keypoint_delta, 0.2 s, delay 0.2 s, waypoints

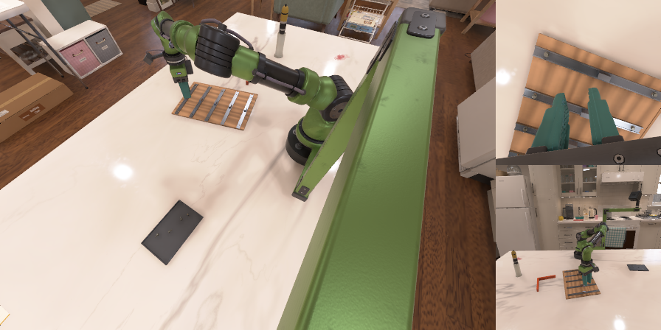R -243 463 602, -2 100 0, -25 0 97, 26. Camera 530, 0 87 50, 100 0 0

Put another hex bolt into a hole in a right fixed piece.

R509490462528500514476500478
